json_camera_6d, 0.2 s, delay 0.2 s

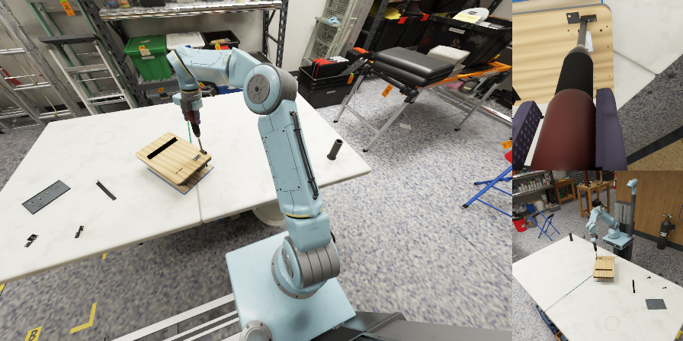R -230 -193 663, -5 71 70, 89 34 -29, 47. Base. Camera 673, 0 -62 -78
{"arm": {"position": [-0.230, -0.193, 0.663], "rotation": [0.447, -0.613, 0.652, 0.893, 0.345, -0.288], "gripper": 0.047}, "base": [0.000, 0.000, 0.000]}

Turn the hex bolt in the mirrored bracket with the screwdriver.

{"arm": {"position": [-0.227, -0.196, 0.657], "rotation": [0.447, -0.614, 0.651, 0.893, 0.344, -0.289], "gripper": 0.047}, "base": [0.000, 0.000, 0.000]}
